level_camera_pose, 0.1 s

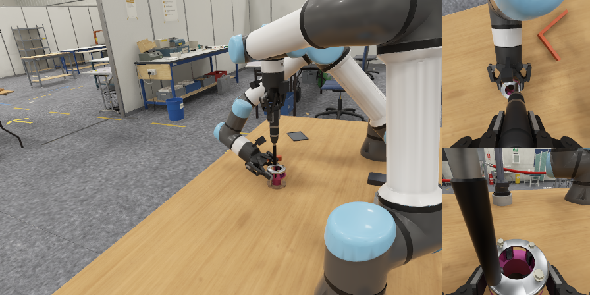R 156 536 1011, 67 41 -62, -68 0 -74, 68. L 161 317 1032, 0 100 1, 69 -1 72, 31. Camera 586, -3 38 92, 100 8 0
R539634503567541438432500426068 L540579508500600501569499572031

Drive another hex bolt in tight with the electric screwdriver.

R539634503567541438432500426058 L540580508501600500570499572001
